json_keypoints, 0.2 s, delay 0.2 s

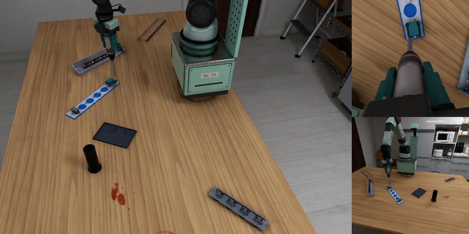R 372 -121 207, -2 -1 -100, 71 -70 0, 37. Camera 345 1025 859, -17 -70 -70, -98 22 2
{"arm": {"points": [374.1, -119.2, 327.2, 351.9, -100.9, 207.3, 392.2, -140.7, 207.2]}}

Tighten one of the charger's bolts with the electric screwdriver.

{"arm": {"points": [373.5, -120.1, 327.0, 354.9, -105.6, 207.1, 387.3, -137.7, 206.9]}}
